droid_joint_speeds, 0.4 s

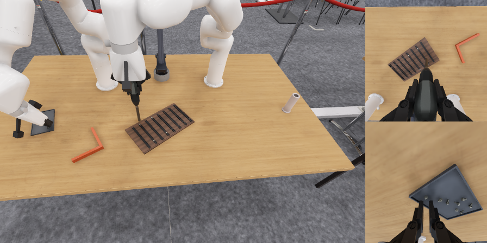R joints -20 18 -15 128 2 54 -10, 378 -557 799, -29 14 -95, -44 -90 0, 10. L joints 23 32 37 64 -19 90 56, 474 -110 1074, -1 1 -100, 0 -100 -1, 30. Camera 1005 -18 1514, -63 11 -77, 11 99 6

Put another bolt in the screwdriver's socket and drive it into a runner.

[0.00, 0.03, 0.01, 0.02, 0.01, -0.05, -0.01, 0.89, 0.00, 0.00, 0.00, 0.00, 0.00, 0.00, 0.00, 1.00]
